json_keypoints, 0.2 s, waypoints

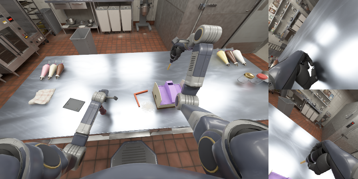R 603 -301 331, 14 0 -99, 99 0 14, 28, tips 15 27 124, 23 69 125, 6 69 124, -10 43 56, -22 41 51. L 528 209 -4, 3 18 -98, -100 5 -2, 2, tips 17 -34 106, 18 -60 107, 6 -43 74, -10 -40 66, -21 -39 59. Base. Camera 106 -6 676, 59 -4 -80, -7 -100 0
{"right": {"points": [586.6, -301.2, 449.6, 579.8, -301.1, 327.4, 626.9, -301.2, 334.1], "thumb": [15.2, 26.5, 123.7], "index": [22.6, 69.2, 125.2], "middle": [5.8, 69.0, 123.8], "ring": [-9.9, 42.7, 55.9], "little": [-21.7, 41.5, 51.1]}, "left": {"points": [524.4, 187.0, 113.9, 517.2, 209.7, -4.3, 539.5, 208.6, -3.7], "thumb": [17.1, -34.0, 105.8], "index": [18.3, -59.6, 106.9], "middle": [6.0, -43.1, 74.0], "ring": [-9.7, -39.9, 65.8], "little": [-21.4, -38.9, 59.4]}, "base": [0.0, 0.0, 0.000]}

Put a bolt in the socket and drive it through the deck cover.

{"right": {"points": [587.0, -300.9, 450.6, 587.5, -300.9, 329.5, 620.0, -301.0, 334.1], "thumb": [18.6, 55.8, 112.5], "index": [20.6, 54.5, 121.1], "middle": [6.2, 54.3, 117.2], "ring": [-10.1, 42.8, 55.7], "little": [-21.0, 40.7, 51.8]}, "left": {"points": [524.3, 186.5, 108.3, 517.1, 209.4, -9.7, 537.0, 208.4, -9.4], "thumb": [17.1, -38.0, 106.8], "index": [18.3, -55.6, 107.9], "middle": [6.0, -43.1, 74.2], "little": [-20.9, -38.8, 59.3]}, "base": [0.0, -0.1, 0.000]}
